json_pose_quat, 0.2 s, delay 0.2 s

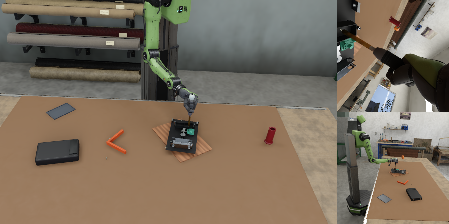R 635 -280 969, 77 -63 -11, 63 78 -2, 0, tips 35 63 103, 20 37 68, 5 37 67, -9 34 61. Base. Camera 1659 -1142 1953, -65 46 -60, 55 84 4
{"arm": {"position": [0.635, -0.280, 0.969], "rotation": [0.627, 0.243, 0.703, -0.231], "gripper": 0.000, "thumb": [0.035, 0.063, 0.103], "index": [0.020, 0.037, 0.068], "middle": [0.005, 0.037, 0.067], "ring": [-0.009, 0.034, 0.061]}, "base": [0.000, 0.000, 0.000]}

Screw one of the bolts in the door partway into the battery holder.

{"arm": {"position": [0.633, -0.280, 0.970], "rotation": [0.625, 0.243, 0.705, -0.230], "thumb": [0.034, 0.065, 0.102], "index": [0.020, 0.044, 0.058], "middle": [0.006, 0.045, 0.057], "ring": [-0.010, 0.044, 0.054]}}
